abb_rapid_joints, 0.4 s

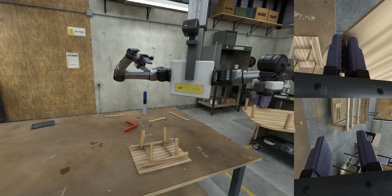R joints 71 73 -37 133 113 -54 85, 387 -209 493, 39 81 -43, 13 41 90, 40. L joints 125 74 -112 122 104 -96 -6, 397 372 353, -1 1 -100, 79 61 -1, 10. Torso joints 323. Base. Camera 1159 167 519, -87 -42 -25, -44 90 3
T_ROB_R: MoveAbsJ [71.1,73.3,-37.4,133.3,113.2,-54.0,84.8], vmax, fine, tool0;
T_ROB_R: g_MoveTo 40.0;
T_ROB_L: MoveAbsJ [125.1,73.6,-111.8,121.5,104.4,-96.1,-5.8], vmax, fine, tool0;
T_ROB_L: g_MoveTo 9.6;
Set_torso [323.0];
Set_base [0.0,0.0,0.0];

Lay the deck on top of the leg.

T_ROB_R: MoveAbsJ [46.7,86.0,-34.7,128.0,138.9,-34.6,44.2], vmax, fine, tool0;
T_ROB_L: MoveAbsJ [121.8,60.7,-109.5,124.2,107.0,-89.3,-1.2], vmax, fine, tool0;
T_ROB_L: g_MoveTo 0.0;
Set_torso [324.1];
Set_base [-0.1,0.1,0.0];
